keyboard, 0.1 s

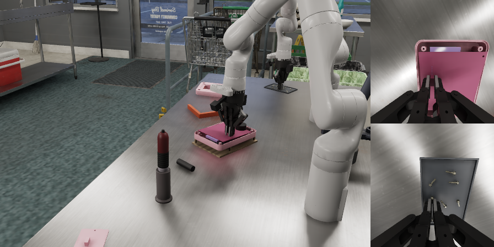R 503 551 1819, 1 100 0, 70 0 71, 2. L 158 505 1148, -4 100 -3, -65 0 76, 7. Camera 579, 0 39 92, 100 0 0

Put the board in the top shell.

R> x2 L> d1 f1 x7
